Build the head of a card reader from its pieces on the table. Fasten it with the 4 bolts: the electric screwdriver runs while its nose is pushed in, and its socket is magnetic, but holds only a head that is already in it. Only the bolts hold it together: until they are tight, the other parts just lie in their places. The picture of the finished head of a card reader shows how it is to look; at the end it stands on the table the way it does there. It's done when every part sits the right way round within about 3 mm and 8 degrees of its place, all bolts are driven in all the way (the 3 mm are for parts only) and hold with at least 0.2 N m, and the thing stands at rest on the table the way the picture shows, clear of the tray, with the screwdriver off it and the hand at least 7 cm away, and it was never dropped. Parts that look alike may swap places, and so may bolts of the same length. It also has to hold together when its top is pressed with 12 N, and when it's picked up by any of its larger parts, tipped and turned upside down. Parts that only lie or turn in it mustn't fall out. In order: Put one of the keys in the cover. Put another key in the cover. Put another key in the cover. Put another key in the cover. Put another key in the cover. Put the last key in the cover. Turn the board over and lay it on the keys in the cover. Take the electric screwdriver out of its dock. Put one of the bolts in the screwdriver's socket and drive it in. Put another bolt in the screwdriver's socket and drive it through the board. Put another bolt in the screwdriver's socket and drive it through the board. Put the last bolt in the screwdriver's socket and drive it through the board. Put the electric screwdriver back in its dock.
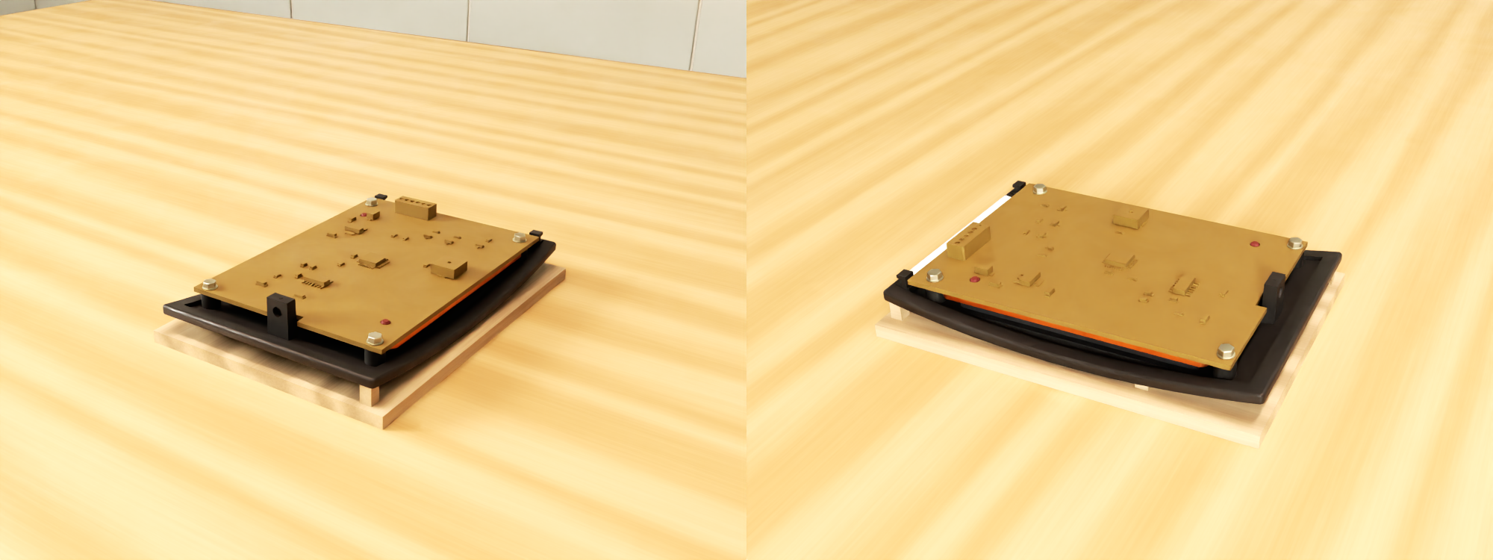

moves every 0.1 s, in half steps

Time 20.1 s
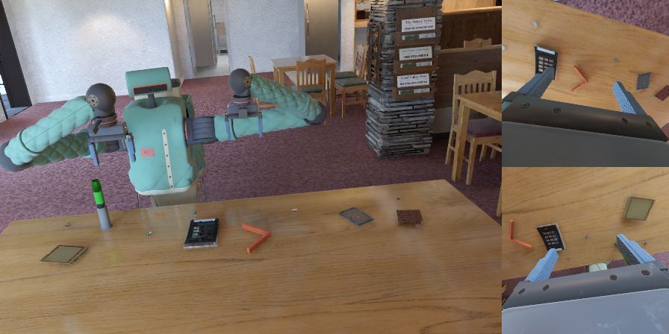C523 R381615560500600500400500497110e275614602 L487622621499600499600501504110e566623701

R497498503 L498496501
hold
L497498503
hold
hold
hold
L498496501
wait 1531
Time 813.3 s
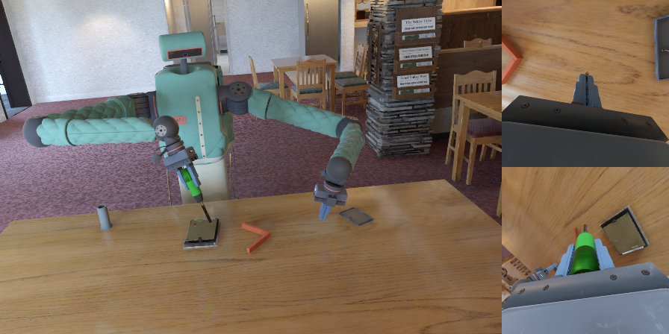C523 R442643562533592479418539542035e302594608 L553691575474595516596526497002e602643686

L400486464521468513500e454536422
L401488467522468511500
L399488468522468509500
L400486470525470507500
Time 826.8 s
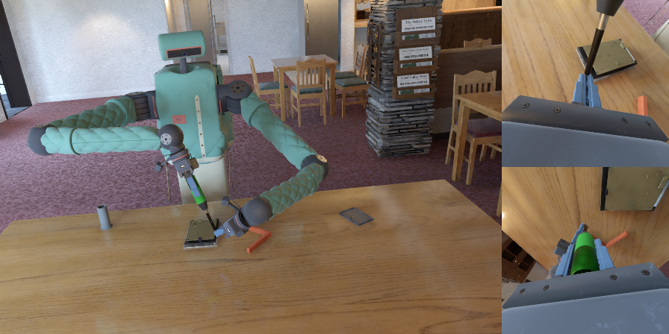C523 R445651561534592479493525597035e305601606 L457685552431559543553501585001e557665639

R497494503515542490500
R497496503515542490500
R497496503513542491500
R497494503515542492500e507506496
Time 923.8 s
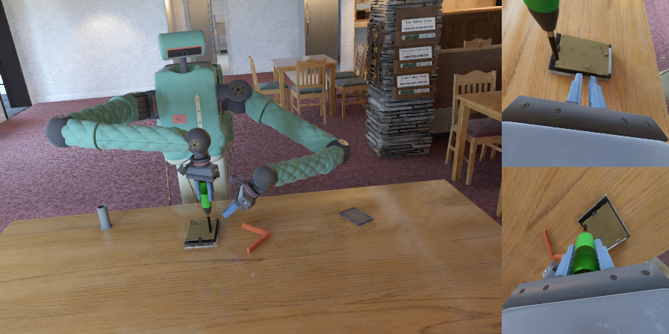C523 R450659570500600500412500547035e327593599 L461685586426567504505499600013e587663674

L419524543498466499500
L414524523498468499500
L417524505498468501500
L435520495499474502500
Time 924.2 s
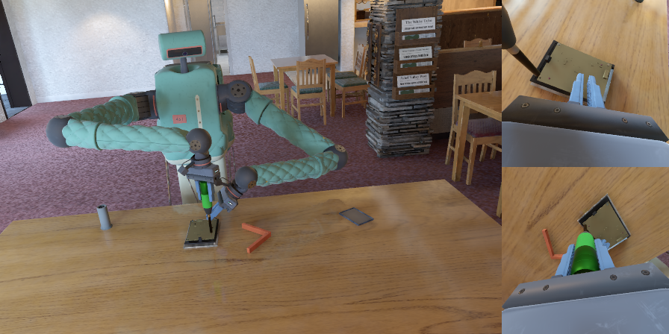C523 R450660569500600500412500547035e328593598 L444691590427567486481500598008e584669674

L454512495500482500500
L476504497498490499500
L489500501498496499503
L498498501500500500503
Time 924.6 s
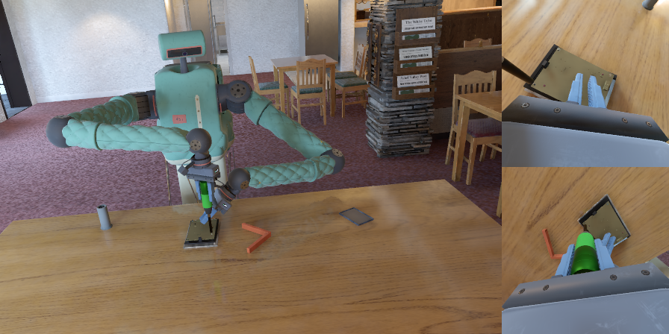C523 R450660569500600500412500547035e328593598 L440692589428567481475501597011e581673672

L498498501500500500497
L498498501500500500500
hold
L499496502
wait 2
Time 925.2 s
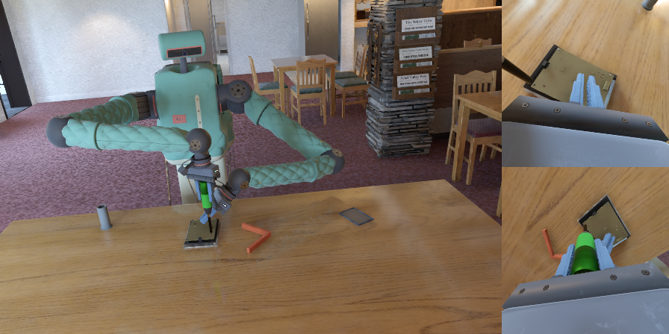C523 R450660569500600500412500547035e328593598 L440692589428567481475500597008e580673672

L498498501500500500503
L498498501500500500503
L498498501500500500503
L499496504500500500497
hold
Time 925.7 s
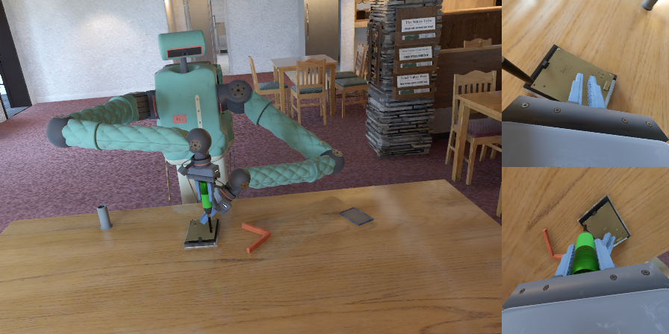C523 R450660569500600500412500547035e328593598 L440693589428567481475500597011e580673672

hold
L498498501
hold
hold
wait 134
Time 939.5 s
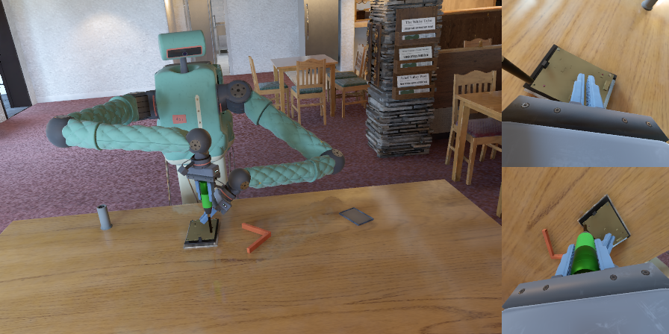C523 R450660569500600500412500547035e328593598 L440693589428567481475500597006e580673672

hold
hold
hold
hold
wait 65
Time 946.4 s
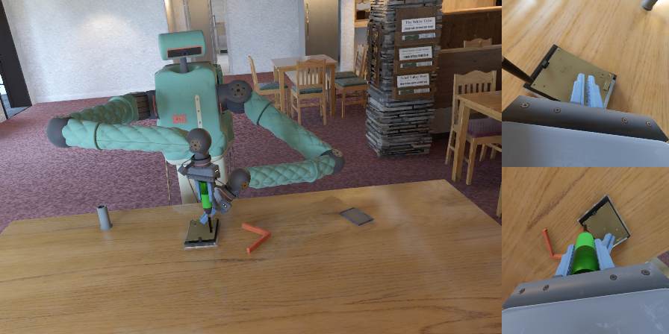C523 R450660569500600500412500547035e328593598 L440693589428567481475500597006e580673672

hold
hold
hold
hold
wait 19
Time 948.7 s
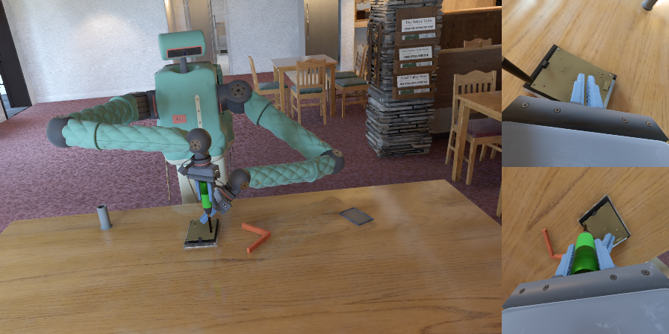C523 R450660569500600500412500547035e328593598 L440693589428567481475500597006e580673672

hold
hold
hold
hold
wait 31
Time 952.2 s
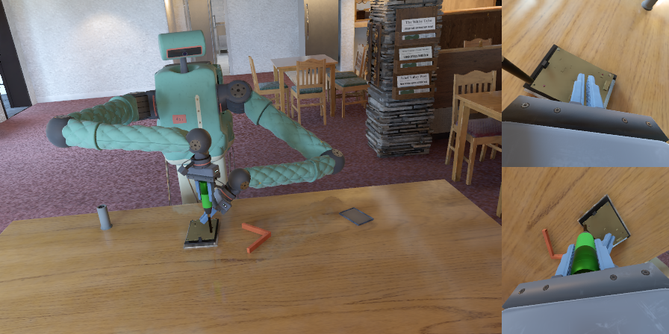C523 R450660569500600500412500547035e328593598 L440693589428567481475500597006e580673672

hold
hold
hold
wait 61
R498498499
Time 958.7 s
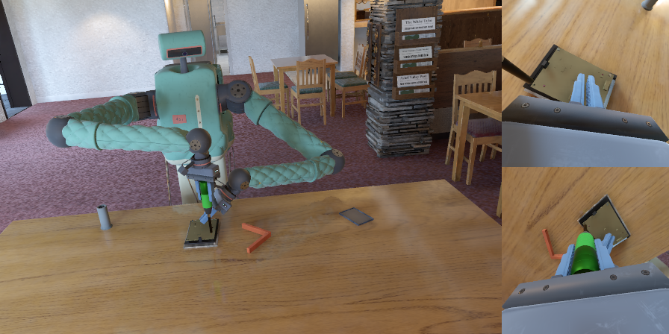C523 R450660569500600500412500547035e328593598 L440693589428567481475500597006e580673672

R499504496
R499508498
R499508502
R499506502
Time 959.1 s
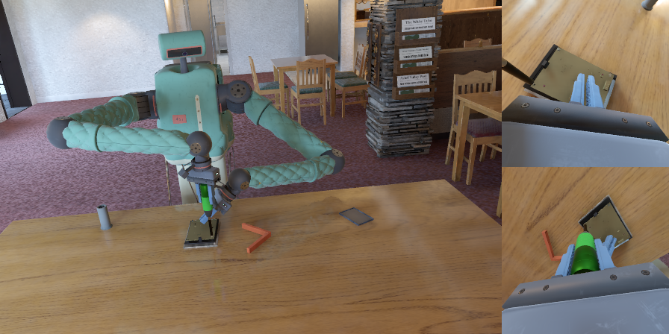C523 R450662569500600500412500547035e328594598 L440693589428567481475500597006e580673672

R499504502
R498500501
R498498501
hold
R501498502
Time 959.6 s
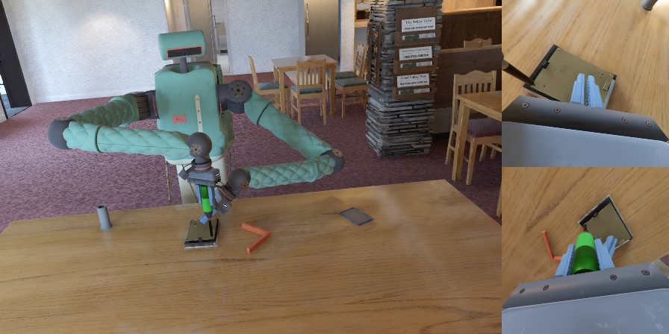C523 R451663568500600500412500547035e328595598 L440692589428567481475500597006e580673672

R501498504
hold
R496498505
hold
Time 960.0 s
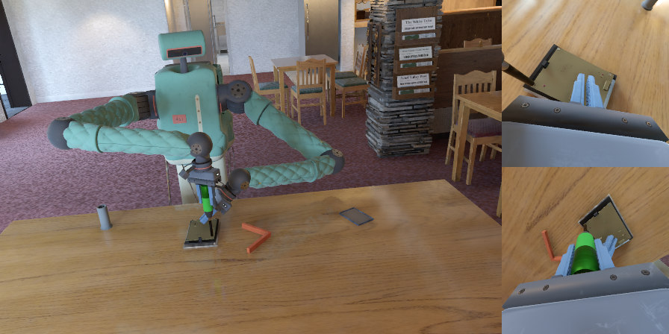C523 R451663569500600500412500547035e328595598 L440693589428567481475500597006e580673672

R495498503
R496496499
hold
R501494498
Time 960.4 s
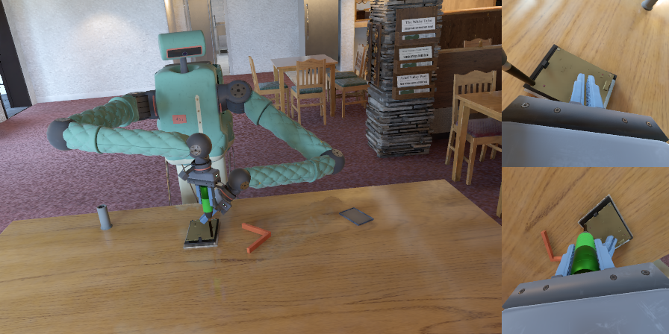C523 R450663568501600501412500547035e328595598 L440693589428567481475500597006e580673672

R500496500
hold
R497496503
hold
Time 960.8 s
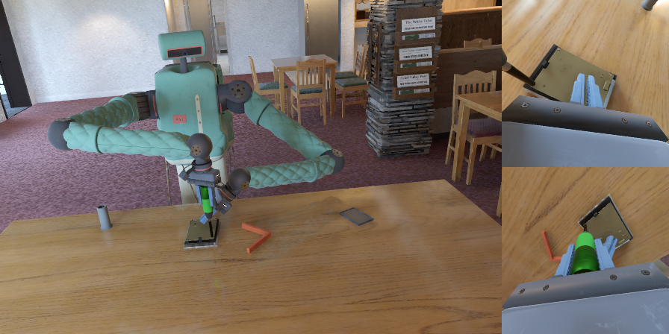C523 R451664569500600501412500547035e328595598 L440693589428567481475500597006e580673672

hold
hold
R498496501498500501500
hold
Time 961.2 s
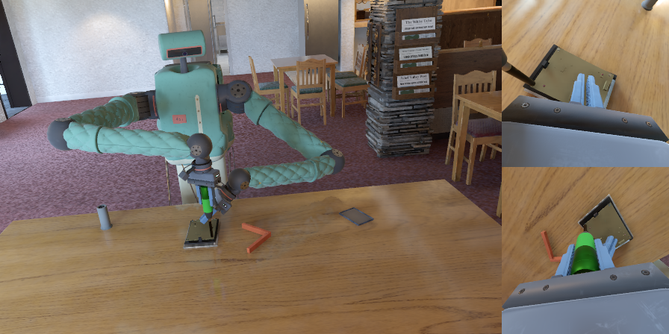C523 R451664569500600500412500547035e328595598 L440692589428567481475500597006e580673672

hold
hold
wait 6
L498500501
R498498501 L497504503
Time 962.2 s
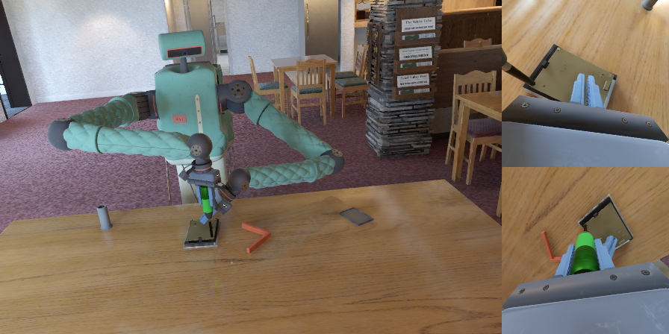C523 R451664569500600500412500547035e328595598 L440693589428567481475500597006e580673672

R498500501 L499510504
R499502502 L501512504
R498504501 L501512504
R498506501 L499510504
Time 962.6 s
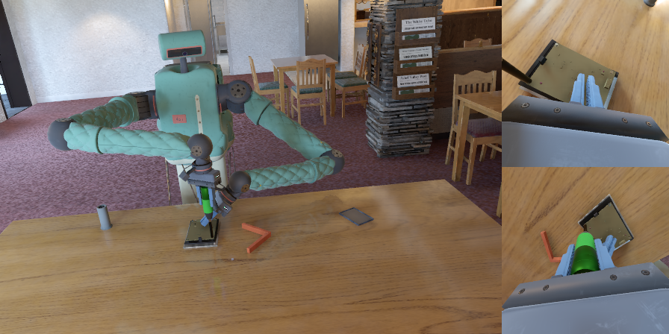C523 R451664569500600500412500547035e328596598 L440696589428567481475500597006e580674674

R498506501 L498506501
R498506501 L498504501
R498508501 L498502501
L498502501
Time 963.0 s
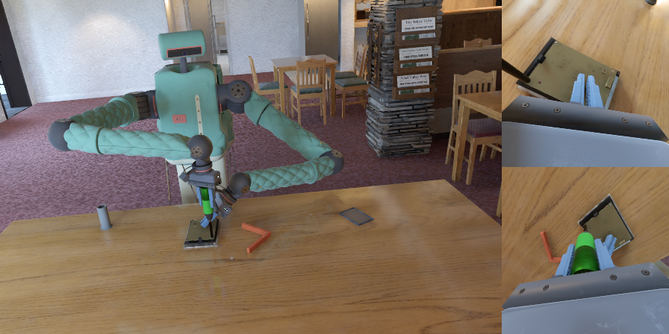C523 R451665569500600500412500547035e328596598 L440697589428567481475500597006e580675674

R498506501
L498504501
hold
R498506501
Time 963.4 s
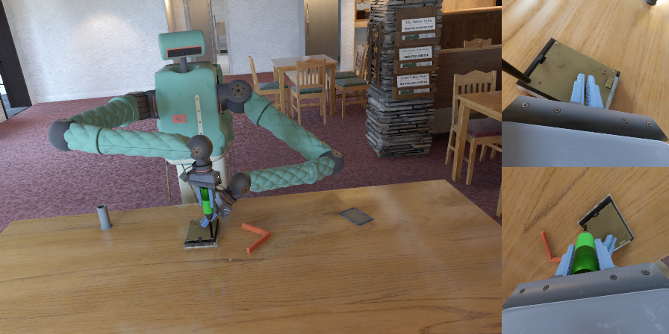C523 R451665569500600500412500547035e329596598 L440697589428566481475500597006e580675674

hold
R498506501
hold
hold
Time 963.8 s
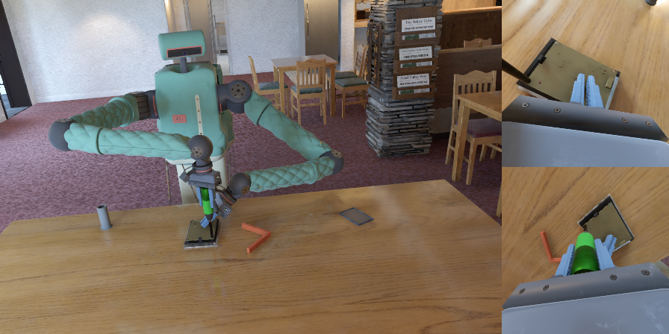C523 R451665569500600500412500547035e329596598 L440697589428566481475500597006e580675674

R498506501
hold
R498508501
hold
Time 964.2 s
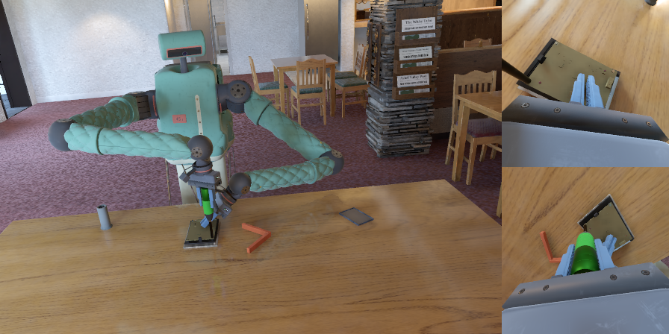C523 R451666569500600500412500547035e329597598 L440697589428566481475500597006e580675674

hold
hold
hold
R498508499
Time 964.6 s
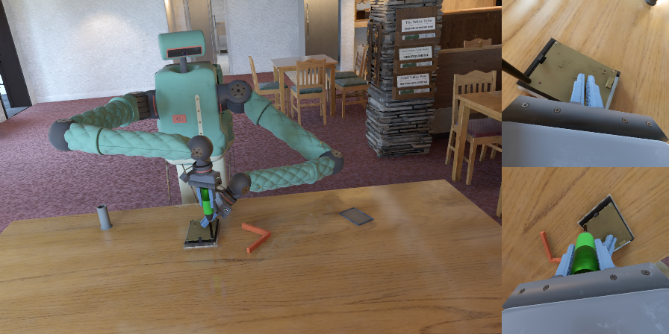C523 R451666569500600500412500547035e329597598 L440697589428566481475500597006e580675674

hold
hold
hold
hold
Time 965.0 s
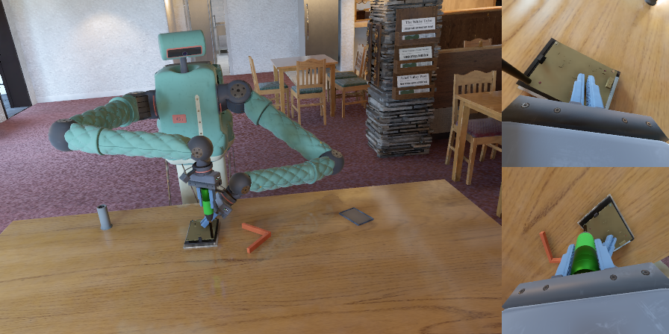C523 R451666569500600501412500547035e329597598 L440697589428566481475500597006e580675674

R498506501
hold
hold
hold
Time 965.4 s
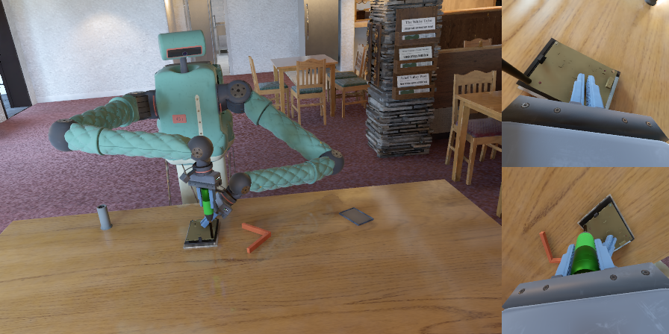C523 R451666569500600501412500547035e329597598 L440697589428566481475500597006e580675674

hold
hold
hold
hold
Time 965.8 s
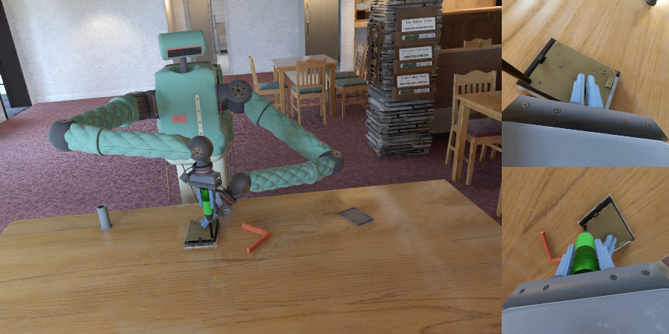C523 R451666569500600501412500547035e329597598 L440697589428566481475500597006e580675674

hold
hold
hold
hold
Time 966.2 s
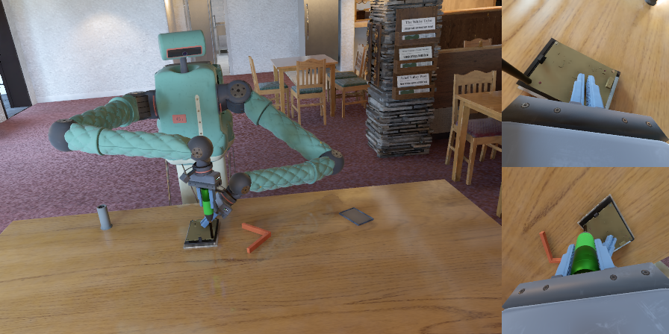C523 R451666569500600500412500547035e329597598 L440697589428566481475500597006e580675674

hold
hold
hold
hold
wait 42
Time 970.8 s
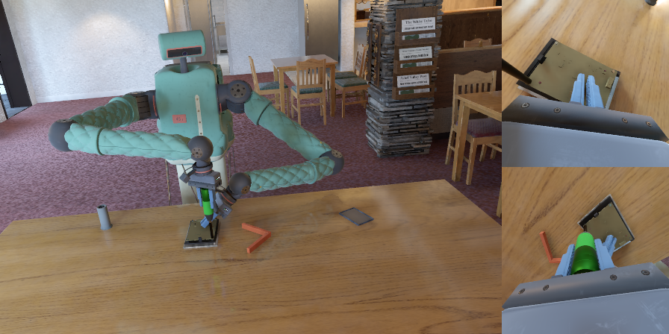C523 R451666569500600500412500547035e329597598 L440697589428566481475500597006e580675674

hold
hold
hold
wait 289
R498502501
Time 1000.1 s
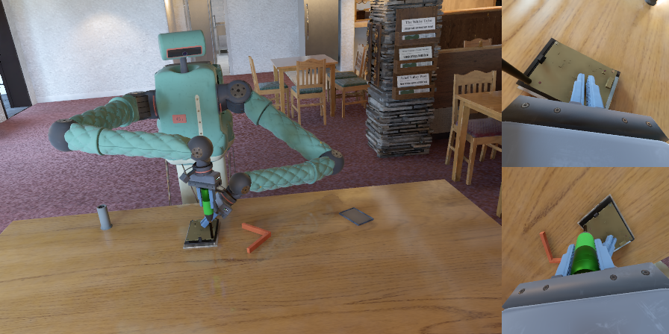C523 R451666569500600500412500547034e329597598 L440697589428566481475500597006e580675674

R498500501
R498494501
R498486501
R498478501
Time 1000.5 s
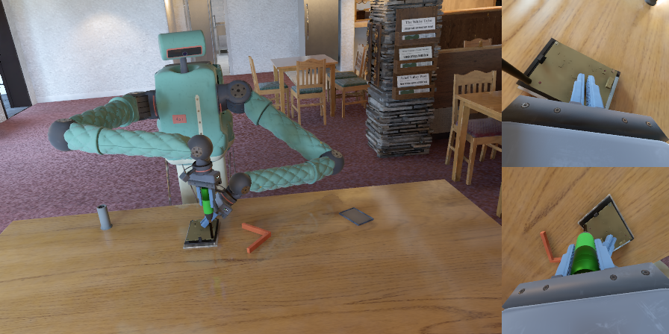C523 R451665569500600500412500547034e329596598 L440697589428566481475500597006e580675674

R497468503
R494466500 L501502504
R485472494 L509498505
R467470484 L523490507
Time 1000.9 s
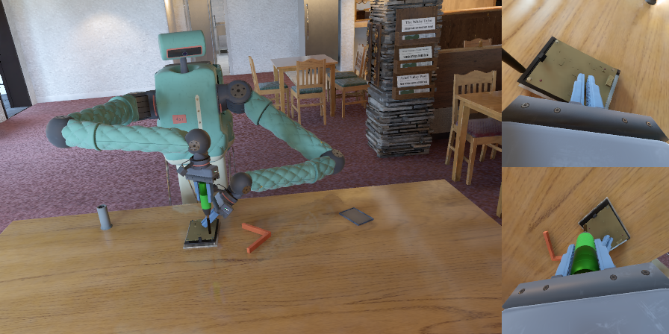C523 R449659567500600500412500547034e327593598 L442697589428566481475500597006e581675675

R447460476e466486511 L539478509e527472514
R428452477 L550468513
R413454483 L558462517
R404460492 L560462516
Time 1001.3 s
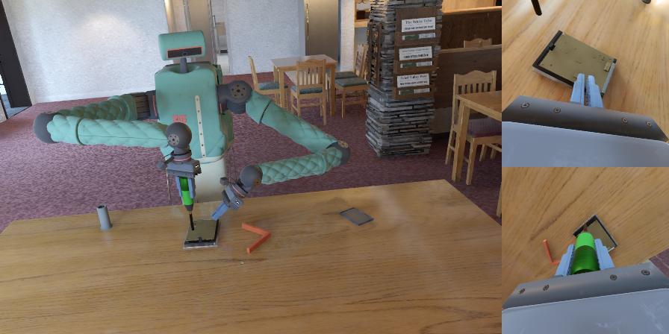C523 R433651563500600500412500547034e315589602 L453691592428567481475500597006e589667680

R399462502 L561462512
R395466509e418492536 L560462509501500496540
R397472516 L558462507503500490540
R396476519502500501500 L560462501504500478540
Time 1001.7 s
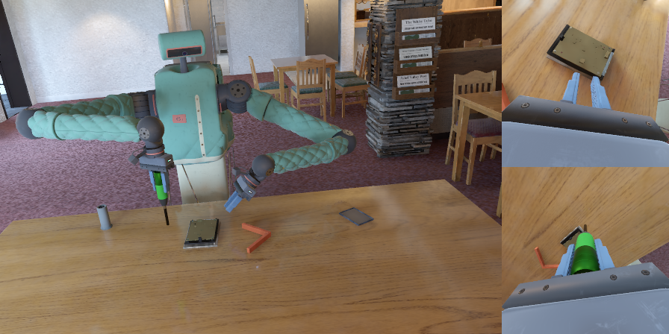C523 R411644565500600499412500547034e296587611 L466683594432571482475500597033e597657688

R399478524 L562464495509502461540
R402480529e425500549 L565468490514502446521
R402482536 L573474484516500438500
R401484539 L579480480517500436500
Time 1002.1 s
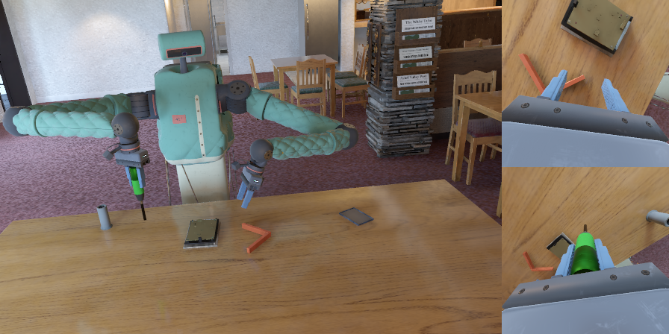C523 R390641571500600500412500547034e277587623 L482677591464593490475501597065e597647679

R402484542 L577488479517500436500
R403486544e429506564 L564496481515500444500
R402486548 L546502486510500459500
R407486552 L525502495505500476500
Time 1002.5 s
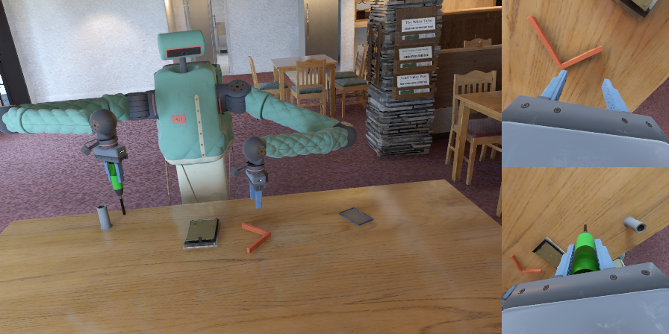C523 R369639580500600500412500547034e260588639 L494677587497600499476500597065e593642668

R409488552
R415490556e442512575 L502498501
R417492561 L502500501501500498500e493500489
R421492568
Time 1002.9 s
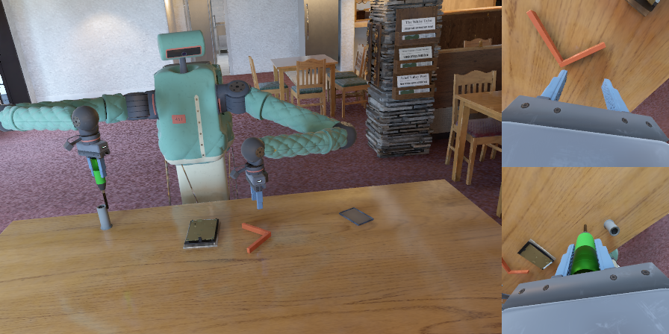C523 R352638591500600500412500547034e245591658 L494677587500600500476500597065e592642666

R426492574 L499496502
R432498582
R448502583
R468516572
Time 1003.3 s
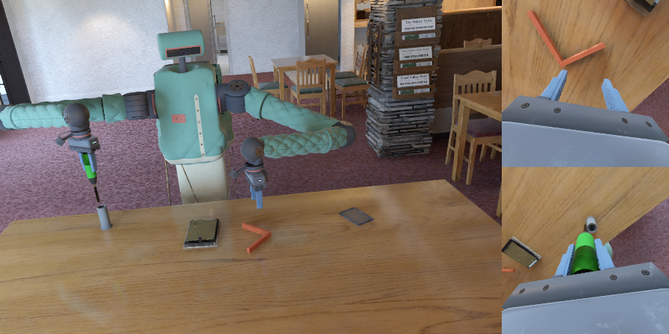C523 R337639610500600500412500547034e234595678 L494677587500600500476500597065e592641666

R483534551 L502500501
R496552528
R500566513
R503568505
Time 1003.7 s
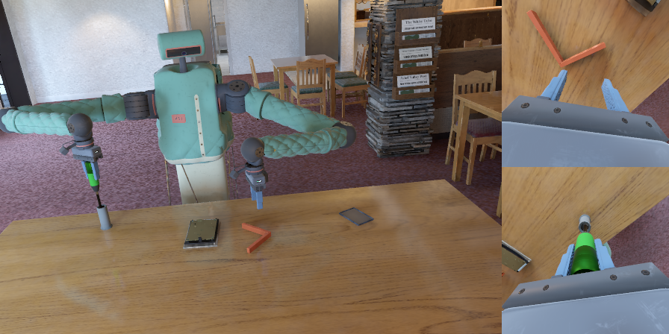C523 R336652615500600500412500547034e232600685 L494677587500600500476500597065e592641666

R501564502e502510492
R501552502
R501542502
R503532503
